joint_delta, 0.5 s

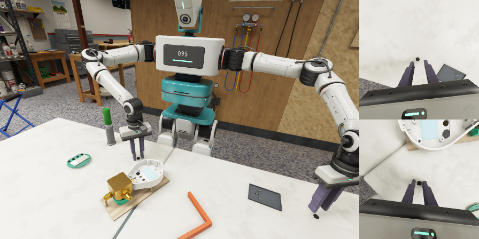R joints 86 25 -119 101 -100 61 29, 407 -107 12, -1 0 -100, 76 -65 -1, 25. L joints 91 72 -120 64 -76 64 19, 420 606 49, 0 0 -100, 51 -86 0, 33. Torso joints 382. Base. Camera 933 280 540, -84 -30 -45, -36 93 4

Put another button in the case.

R502501502501502502499498 B500500500
